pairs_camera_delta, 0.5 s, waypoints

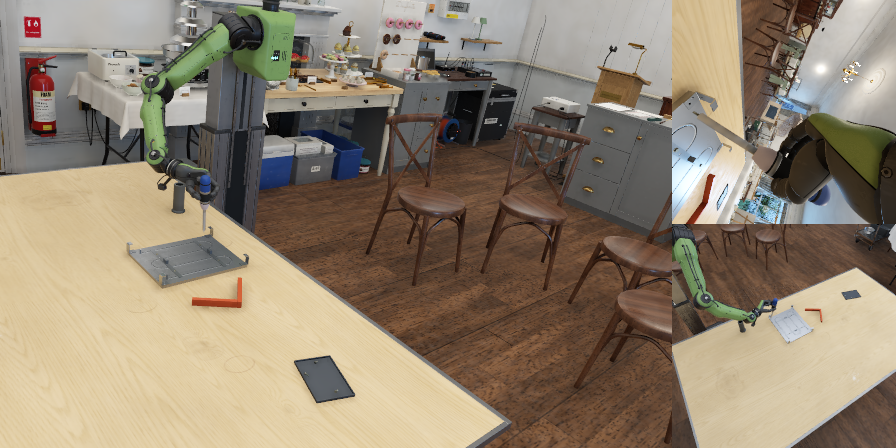R -410 -86 1863, 38 62 -68, 91 -11 40, 25, tips 15 27 124, 24 68 125, 6 67 124, -10 43 56. Base. Camera 1657, 15 -90 -40

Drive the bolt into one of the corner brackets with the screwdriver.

position x=+6 y=+6 z=+6 rotation rx=-0.3 ry=+1.1 rz=+1.1 grip=-15 thumb thumb_x=+1 thumb_y=+26 thumb_z=-9 index index_x=-2 index_y=-13 index_z=-4 middle middle_x=-1 middle_y=-13 middle_z=-5 ring ring_x=+0 ring_y=+0 ring_z=+0 | base forward=+0 left=+0 turn_left=+0.0
